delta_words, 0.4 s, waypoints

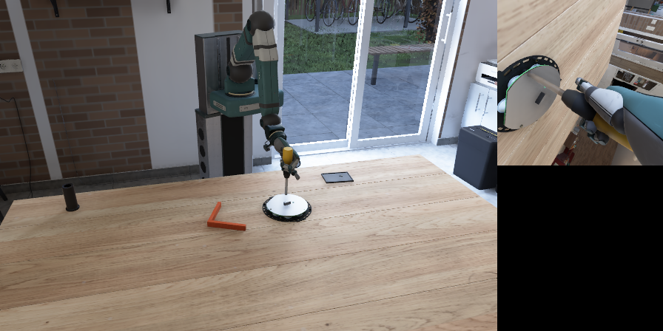R 114 676 1279, -34 46 -82, 94 17 -30, 0, tips 64 96 79, 22 32 72, 4 29 69. Base. Camera 803, 0 45 90, 100 1 0

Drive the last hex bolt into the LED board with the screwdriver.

R left 1 away 1 tipnear 1t501499501i500502492m501505489 B500500500
